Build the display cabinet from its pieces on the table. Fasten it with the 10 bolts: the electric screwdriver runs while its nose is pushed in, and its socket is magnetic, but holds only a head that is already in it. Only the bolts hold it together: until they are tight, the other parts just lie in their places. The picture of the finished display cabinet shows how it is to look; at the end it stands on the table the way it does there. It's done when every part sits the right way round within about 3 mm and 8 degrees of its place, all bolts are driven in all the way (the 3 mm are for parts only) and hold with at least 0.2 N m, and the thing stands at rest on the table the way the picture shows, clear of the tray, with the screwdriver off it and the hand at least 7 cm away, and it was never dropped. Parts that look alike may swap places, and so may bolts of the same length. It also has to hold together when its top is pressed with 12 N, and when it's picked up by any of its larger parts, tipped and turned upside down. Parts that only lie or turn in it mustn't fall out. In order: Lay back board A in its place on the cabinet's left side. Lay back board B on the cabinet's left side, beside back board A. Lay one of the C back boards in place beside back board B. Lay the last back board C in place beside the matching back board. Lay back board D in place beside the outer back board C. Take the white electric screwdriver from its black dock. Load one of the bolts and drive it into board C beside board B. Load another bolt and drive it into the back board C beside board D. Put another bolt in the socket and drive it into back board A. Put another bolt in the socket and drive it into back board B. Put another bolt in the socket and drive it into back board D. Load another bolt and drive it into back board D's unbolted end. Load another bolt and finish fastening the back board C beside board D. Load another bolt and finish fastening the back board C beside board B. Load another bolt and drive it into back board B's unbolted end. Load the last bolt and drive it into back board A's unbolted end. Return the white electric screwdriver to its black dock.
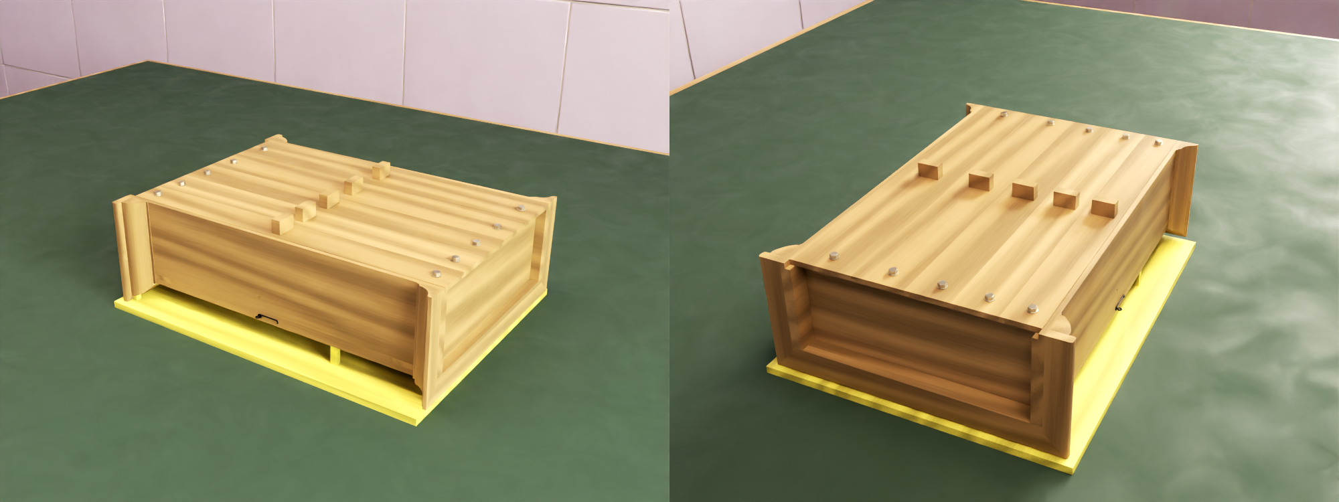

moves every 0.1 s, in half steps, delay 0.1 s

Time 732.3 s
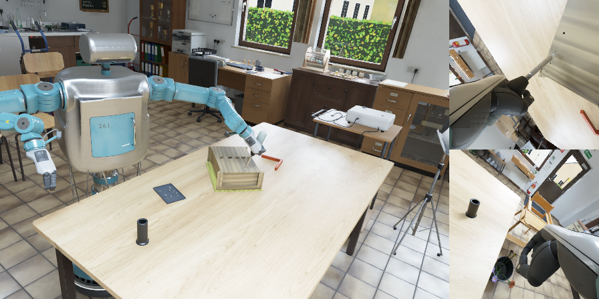C524 R369657490502600500562499422000t518540605i519551608m507544566e280606518 L561659620560542568454448572000t536435602i520465574m505465573e497615670

R500500500 L498498499497502501500
hold
L498498499497500501500i501492477
hold
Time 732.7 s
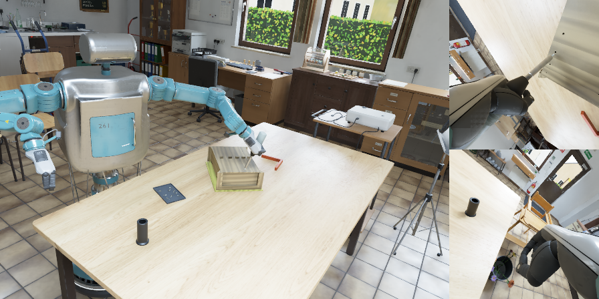C524 R369657490502600500562499422000t518540605i519551608m507544566e280606518 L561659619561542567455449573000t536435602i520465574m505465573e497615670

Lm500494477
Lt497493496
hold
hold
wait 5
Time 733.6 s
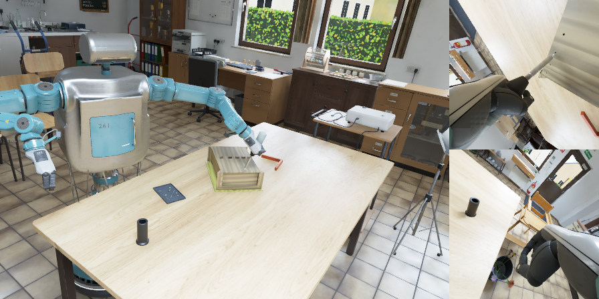C524 R369657490502600500562499422000t518540605i519551608m507544566e280606518 L560659619561542567455449573000t536435602i520465574m505465573e497615670

hold
Lm501494477
hold
hold
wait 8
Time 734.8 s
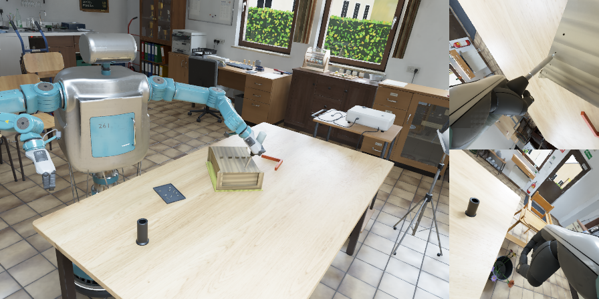C524 R369657490502600500562499422000t518540605i519551608m507544566e280606518 L560659619561542567455449573000t536435602i520465574m505465573e497615670

hold
hold
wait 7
L498500499
L496504499
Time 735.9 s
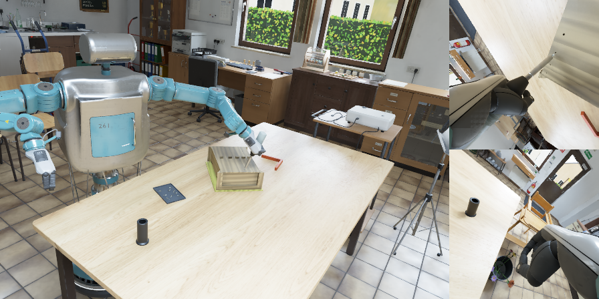C524 R369657490502600500562499422000t518540605i519551608m507544566e280606518 L560659619561542567455449573000t536435602i520465574m505465573e497615670

L496508499t498494496
hold
L500502500
L500502500i501492477
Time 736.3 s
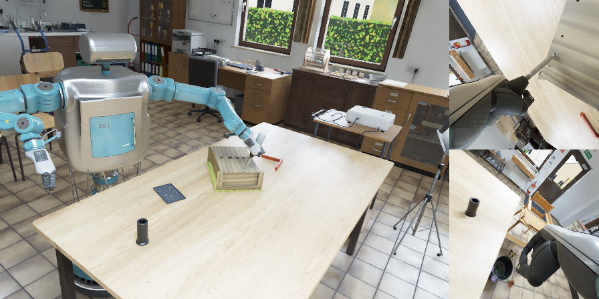C524 R369657490502600500562499422000t518540605i519551608m507544566e280606518 L560660619561542567455449573000t536435602i520465574m505465573e497615670

hold
L498502499
Lt498493496
L500500500
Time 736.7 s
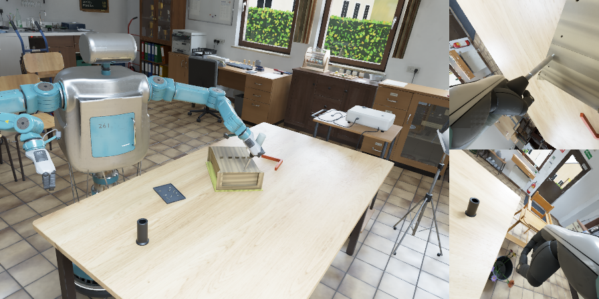C524 R369657490502600500562499422000t518540605i519551608m507544566e280606518 L560661619561543567455449573000t536435602i520465574m505465573e497615670

hold
hold
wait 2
L496498501499500497500
L489494503496500488500
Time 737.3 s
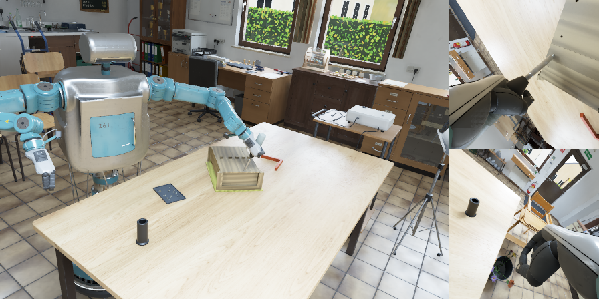C524 R369657490502600500562499422000t518540605i519551608m507544566e280606518 L560661619561543567455449573000t537435602i520465574m505465573e497615671

L479490506494500479500
L474490508492498472500
L472490508493498470500
L472490508492500472500
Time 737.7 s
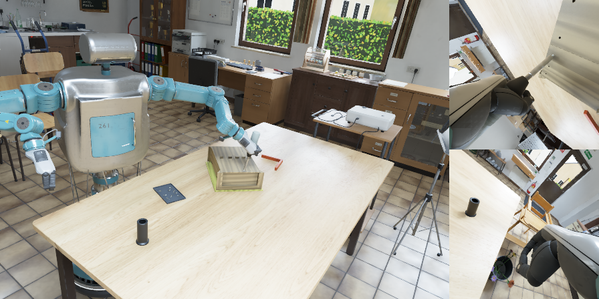C524 R369657490502600500562499422000t518540605i519551608m507544566e280606518 L555658621568534565446462575000t537435602i520465574m505465573e496615675

L475494506492500479500
L486500504496500488500
L496506501t497493495
L500510500
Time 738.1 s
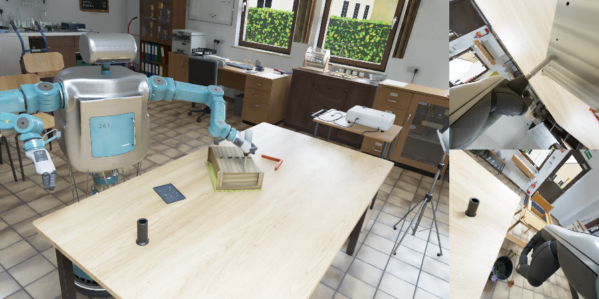C524 R369657490502600500562499422000t518540605i519551608m507544566e280606518 L552658622571528564443471577000t536435602i519465574m505465573e495615677

L502512501
L503512499
L502512501
L502510501
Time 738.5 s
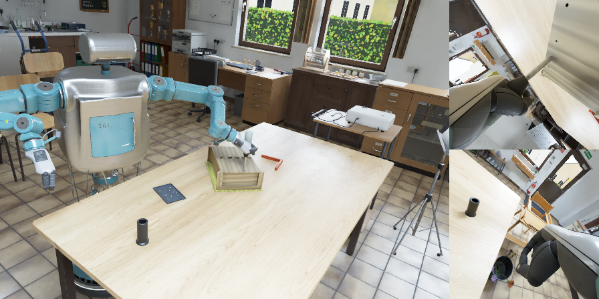C524 R368657490502600500562499422000t518540605i519551608m507544566e280606518 L552659622571529564443471577000t536435601i519465574m505465573e495616677

hold
hold
L501510498
L500508500t498493497
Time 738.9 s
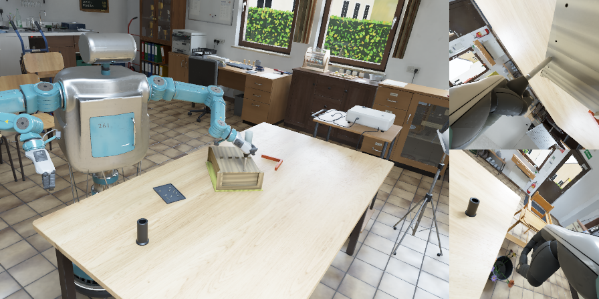C524 R368657490502600500562499422000t518540605i519551608m507544566e280606518 L552659622571530564443471577000t536435601i519465574m505465573e495616677

L500508500
hold
hold
hold
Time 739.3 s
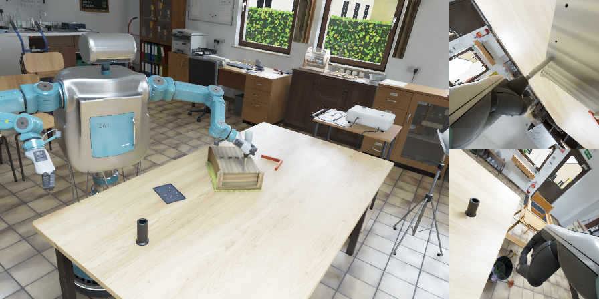C524 R368657490502600500562499422000t518540605i519551608m507544566e280606518 L552659622571530564443471577000t536435603i519465574m505465573e495616677

Lt498492495
hold
L500508500m502493477
Lt498492494
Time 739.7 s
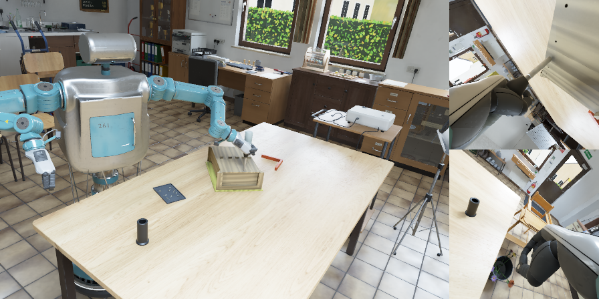C524 R368657490502600500562499422000t518540605i519551608m507544566e280606518 L552659622571530564443471577000t536435603i519465574m505465573e495616677

hold
L500510500
hold
hold
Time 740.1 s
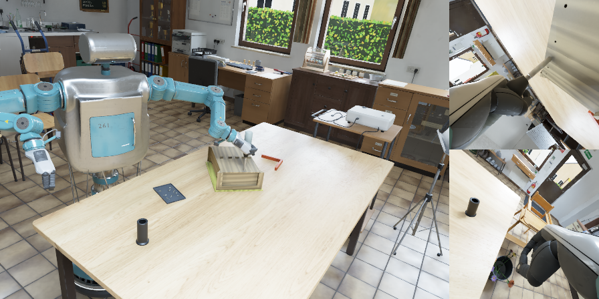C524 R368657490502600500562499422000t518540605i519551608m507544566e280606518 L552659622571530564443471577000t536435601i519465574m506465573e495616677

hold
Lm501493477
hold
Li502492477
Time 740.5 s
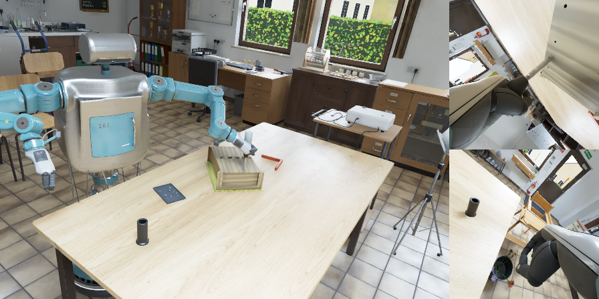C524 R368657490502600500562499422000t518540605i519551608m507544566e280606518 L552659622571530564443471577000t536435601i519465574m506465573e495616677

L500510500
hold
hold
Lt497492496
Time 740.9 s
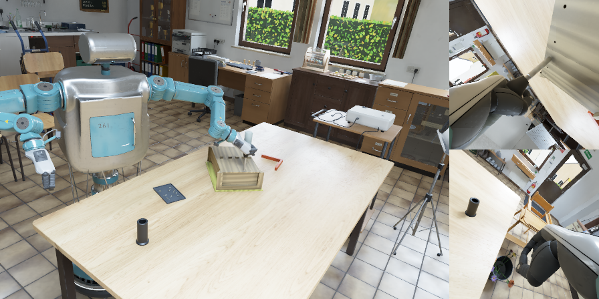C524 R368657490502600500562499422000t518540605i519551608m507544566e280606518 L552660622571530564443471577000t537435601i520465574m506465573e495616677

L500510500
hold
hold
Li501492477
